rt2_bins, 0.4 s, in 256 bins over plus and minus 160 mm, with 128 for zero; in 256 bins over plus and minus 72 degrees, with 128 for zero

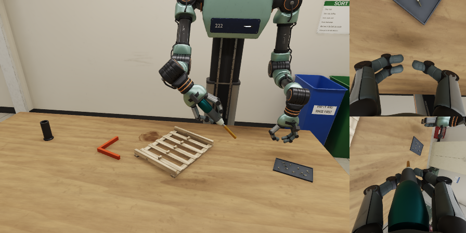R 534 -73 245, 0 70 -71, -6 71 70, 21, tips 0 -20 145, 12 19 146, -12 18 146. L 349 255 55, -8 -7 -99, 12 -99 6, 16, tips 0 17 130, 12 -16 131, -12 -16 130. Base. Camera 1306 -129 605, -90 -11 -43, -13 99 1

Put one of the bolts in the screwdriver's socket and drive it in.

0 128 126 128 128 128 128 242 128 128 128 128 128 128 128 128 128 128 126 129 128 128 128 222 128 128 128 128 128 128 128 128 128 128 135 128
